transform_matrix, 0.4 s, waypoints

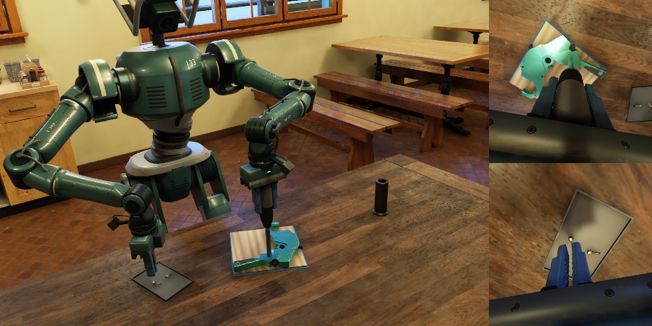R 420 -238 51, 0 0 -100, -84 55 0, 7. L 518 61 184, 0 1 -100, 0 -100 -1, 36. Base. Camera 1383 -445 740, -81 43 -39, 49 87 -7
right matrix: -0.546 -0.838 0.001 0.420 -0.838 0.546 0.001 -0.238 -0.001 0.000 -1.000 0.051; gripper: 0.007
left matrix: 1.000 0.002 0.002 0.518 0.002 -1.000 0.008 0.061 0.002 -0.008 -1.000 0.184; gripper: 0.036
base: 0.000 0.000 0.000

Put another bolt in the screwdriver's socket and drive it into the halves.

right matrix: -0.546 -0.838 -0.001 0.421 -0.838 0.546 0.002 -0.238 -0.001 0.002 -1.000 0.051; gripper: 0.008
left matrix: 1.000 0.000 0.001 0.518 0.000 -1.000 0.002 0.061 0.001 -0.002 -1.000 0.178; gripper: 0.000
